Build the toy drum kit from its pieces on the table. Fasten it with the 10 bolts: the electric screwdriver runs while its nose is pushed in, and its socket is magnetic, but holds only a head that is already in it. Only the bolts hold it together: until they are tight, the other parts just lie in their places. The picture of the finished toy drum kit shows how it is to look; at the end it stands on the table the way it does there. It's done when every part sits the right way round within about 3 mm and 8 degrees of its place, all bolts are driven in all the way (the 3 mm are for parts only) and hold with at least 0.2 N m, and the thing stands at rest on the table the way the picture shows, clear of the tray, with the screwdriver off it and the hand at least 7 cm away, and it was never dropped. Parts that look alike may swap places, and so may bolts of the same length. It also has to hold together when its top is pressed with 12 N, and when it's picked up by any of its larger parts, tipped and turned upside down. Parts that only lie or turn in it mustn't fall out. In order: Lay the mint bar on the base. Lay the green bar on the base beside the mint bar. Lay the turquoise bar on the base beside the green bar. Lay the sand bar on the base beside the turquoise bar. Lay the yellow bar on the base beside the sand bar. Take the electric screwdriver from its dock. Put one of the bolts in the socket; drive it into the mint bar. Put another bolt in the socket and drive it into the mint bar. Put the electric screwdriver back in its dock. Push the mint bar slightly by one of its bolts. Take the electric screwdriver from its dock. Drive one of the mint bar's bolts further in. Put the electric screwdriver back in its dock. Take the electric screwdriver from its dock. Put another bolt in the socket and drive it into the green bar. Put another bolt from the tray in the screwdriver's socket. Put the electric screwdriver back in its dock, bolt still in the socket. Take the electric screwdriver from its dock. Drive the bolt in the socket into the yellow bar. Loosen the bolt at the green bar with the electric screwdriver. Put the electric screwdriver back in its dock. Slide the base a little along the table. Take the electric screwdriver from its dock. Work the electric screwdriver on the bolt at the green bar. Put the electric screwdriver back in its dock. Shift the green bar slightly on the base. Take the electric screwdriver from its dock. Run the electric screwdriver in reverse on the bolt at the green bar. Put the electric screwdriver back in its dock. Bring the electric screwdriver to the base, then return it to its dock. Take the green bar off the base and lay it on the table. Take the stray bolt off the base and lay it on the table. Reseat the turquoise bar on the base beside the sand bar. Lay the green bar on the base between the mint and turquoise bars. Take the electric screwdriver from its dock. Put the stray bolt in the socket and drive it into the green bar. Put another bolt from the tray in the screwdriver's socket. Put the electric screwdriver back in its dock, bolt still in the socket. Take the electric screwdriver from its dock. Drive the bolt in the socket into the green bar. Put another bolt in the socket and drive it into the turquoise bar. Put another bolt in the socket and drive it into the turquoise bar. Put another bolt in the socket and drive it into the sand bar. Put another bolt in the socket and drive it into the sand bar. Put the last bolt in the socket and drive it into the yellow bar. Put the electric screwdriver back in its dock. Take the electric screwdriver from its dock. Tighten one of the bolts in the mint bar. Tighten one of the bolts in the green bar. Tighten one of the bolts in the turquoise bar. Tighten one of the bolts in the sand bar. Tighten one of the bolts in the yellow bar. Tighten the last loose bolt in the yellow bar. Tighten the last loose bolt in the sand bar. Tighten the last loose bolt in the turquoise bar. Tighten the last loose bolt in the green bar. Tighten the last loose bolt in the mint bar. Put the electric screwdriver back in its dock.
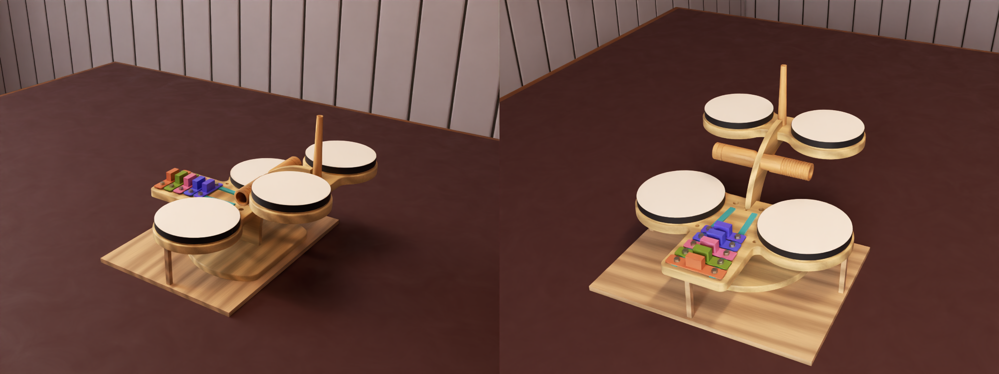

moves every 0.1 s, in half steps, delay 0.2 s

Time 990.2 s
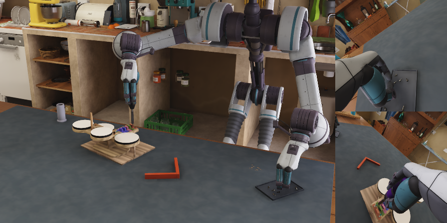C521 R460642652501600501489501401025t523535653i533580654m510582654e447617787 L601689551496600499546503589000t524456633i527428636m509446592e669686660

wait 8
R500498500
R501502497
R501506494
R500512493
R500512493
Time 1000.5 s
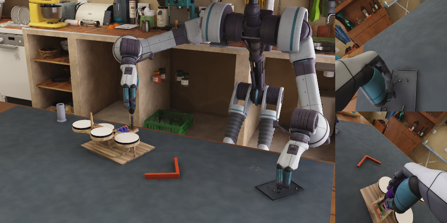C521 R460648651501600501489501401025t522535653i533580654m509581654e448621787 L601689551496600499546503589000t524456633i527428636m509446592e669686660

hold
hold
hold
hold
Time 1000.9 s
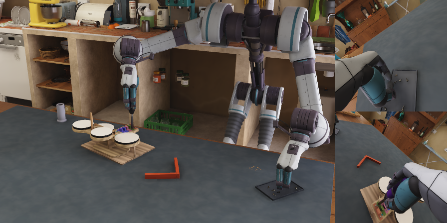C521 R460648651501600501489502401025t522535653i533580654m509581654e448622786 L601689551496600499546503589000t524456633i527428636m509446592e669686660

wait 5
R500498500
hold
hold
R498500501
hold
R498498501
R499500498
hold
R502500496
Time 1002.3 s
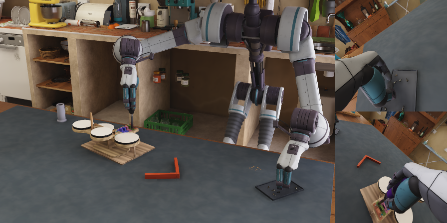C521 R460648651501600501489501401025t522535653i533580654m509581654e448622786 L601689551496600499546503589000t524456633i527428636m509446592e669686660

R503498498t502523493
R504500500
hold
R502498503
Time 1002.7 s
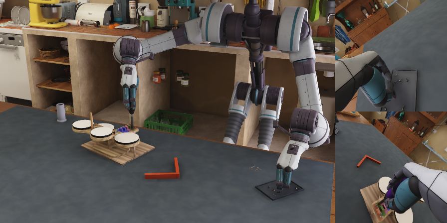C521 R460648651501600502489502401025t522535653i533580654m509581654e448623786 L601689551496600499546503589000t524456633i527428636m509446592e669686660

R500500504
R498500504
hold
R497500499
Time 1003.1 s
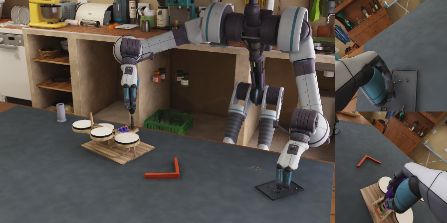C521 R460648652501600501489501401025t523535653i533580654m509581654e448622787 L601689551496600499546503589000t524456633i527428636m509446592e669686660

hold
hold
hold
hold
Rt501523493
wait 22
Rm499487495
hold
hold
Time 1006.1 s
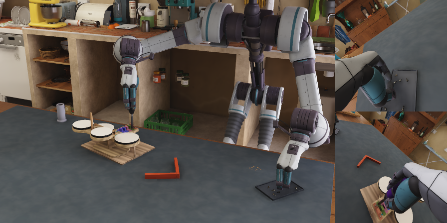C521 R460648652501600501489501401025t523535653i533580654m509581654e448622787 L601689551496600499546503589000t524456633i527428636m509446592e669686660

hold
Ri499490497
hold
hold
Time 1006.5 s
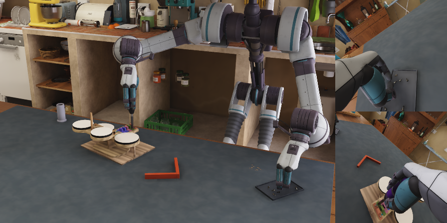C521 R460648652501600501489501401025t523535653i533580654m509581654e448622787 L601689551496600499546503589000t524456633i527428636m509446592e669686660

hold
Rt500523493
hold
hold
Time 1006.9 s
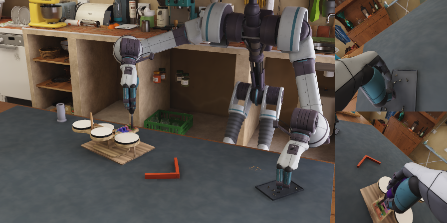C521 R460648652501600501489501401025t523536653i534580654m509581654e448622787 L601689551496600499546503589000t524456633i527428636m509446592e669686660

Rt501523493
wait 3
R500504500
R499508498
R499512498
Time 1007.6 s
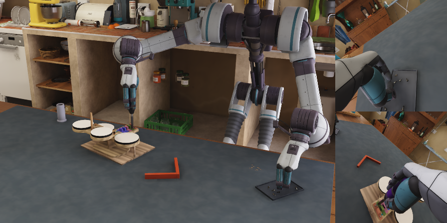C521 R460648652501600501489501401025t522536653i534580654m509581654e448622787 L601689551496600499546503589000t524456633i527428636m509446592e669686660

R499512498
hold
hold
hold
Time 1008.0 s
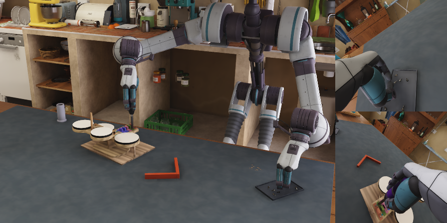C521 R460649651501600501489501401025t522536653i534580654m509581654e448623786 L601689551496600499546503589000t524456633i527428636m509446592e669686660

hold
R500508500
hold
hold
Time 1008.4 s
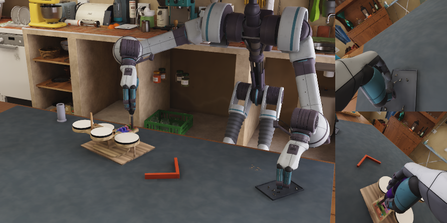C521 R460649651501600501489501401025t522535653i534580654m509581654e448623786 L601689551496600499546503589000t524456633i527428636m509446592e669686660

R498506501
R498502501
R498500501
R500498500
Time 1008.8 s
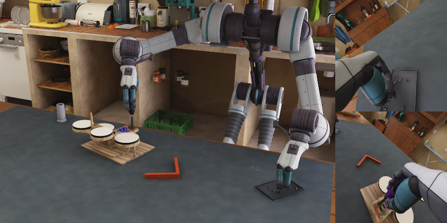C521 R460649652501600501489501401025t522536653i534580654m509581654e448622787 L601689551496600499546503589000t524456633i527428636m509446592e669686660

R500498500
R500498500
R500496500
R502494499
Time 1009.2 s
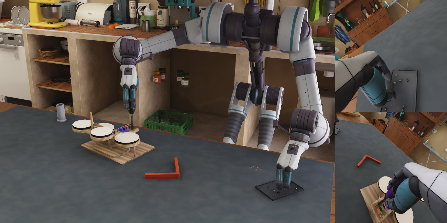C521 R460648652501600501489502401025t522535653i534580654m509581654e448622787 L601689551496600499546503589000t524456633i527428636m509446592e669686660

R502492499
R500490500
hold
hold
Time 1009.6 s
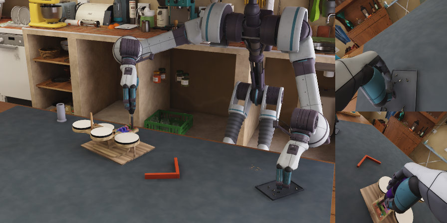C521 R460648651501600501489502401025t522535653i534580654m509581654e448622786 L601689551496600499546503589000t524456633i527428636m509446592e669686660

hold
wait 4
Rt502523493
R500496500
R498494501
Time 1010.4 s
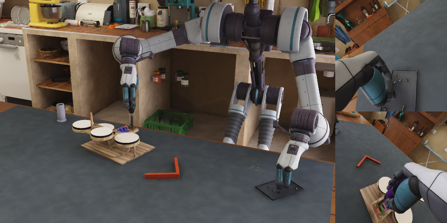C521 R460647652501600501489501401025t522535653i534580654m509581654e448622786 L601689551496600499546503589000t524456633i527428636m509446592e669686660

R498488501
R501478502
R501472502
R500476500
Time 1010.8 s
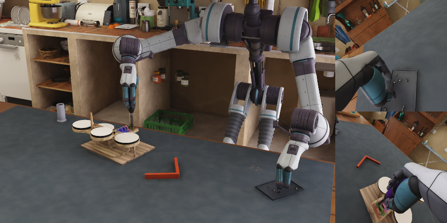C521 R459646652501600501489501401025t523535653i534580654m509581654e448621786 L601689551496600499546503589000t524456633i527428636m509446592e669686660

R500484500t501523493
hold
hold
hold
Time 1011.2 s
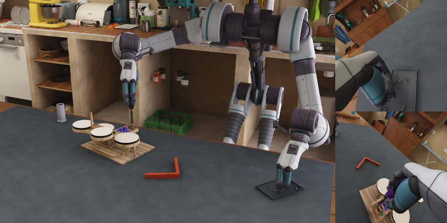C521 R459642652501600501489501401025t523535653i534580654m509581654e447621785 L601689551496600499546503589000t524456633i527428636m509446592e669686660

hold
hold
hold
hold
hold
hold
hold
hold
hold
hold
hold
Ri498490497
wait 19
L494502501
L488504503
L479510508500502500500
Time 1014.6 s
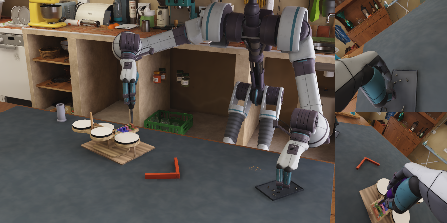C521 R460642652501600501489501401025t523535653i533580654m509581654e447621785 L601689551496600499546503589000t524456633i527428636m509446592e669686660

L474516511
L474520511500502500500
L478518509
L487516506
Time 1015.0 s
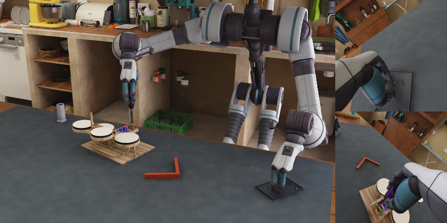C521 R459642652501600501489502401025t523535653i533580654m509581654e447621785 L596692553496600499547502588000t524456633i527428636m509446592e667687661

R502496499 L495516503
L500512500
L500508500
L500504500
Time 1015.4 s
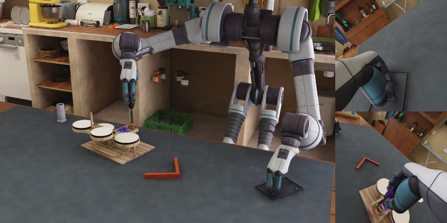C521 R460642652501600501489501401025t523535653i533580654m509581654e447621785 L594695553496600499547502588000t524456633i527428636m509446592e666688663

hold
hold
R500498500
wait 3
Lt500499500i500501500
Lt500495500i500505500
hold
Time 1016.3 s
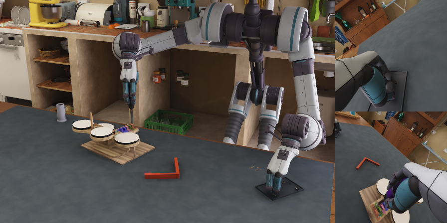C521 R460642652501600501489501401025t523535653i533580654m509581654e447621785 L594695553496600499547503588000t524455633i527428635m509446592e666688663

Lt500496500i500504500
Lt500499500i500500501
Rm500487494 Li500501499m500500499
Rt500523492 Lt500499499m500500497
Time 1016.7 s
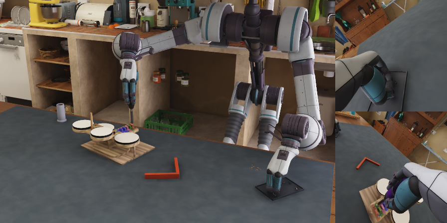C521 R460642652501600501489501401025t523535653i533580654m509581654e447621785 L594695553496600499547503588000t524451633i528433635m509446592e666688663

Lm500500496
Li500501500
Rt501525492 Lm500500498
Rt501526492i498489497m499486495 Lm500500498
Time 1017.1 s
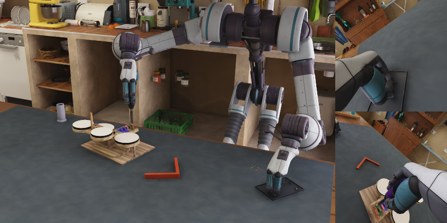C521 R460642652501600501489501401025t522535653i533580654m509581654e447621785 L594695553496600499547503588000t524451633i528434635m509446589e666688663

Rm499486494
hold
hold
hold
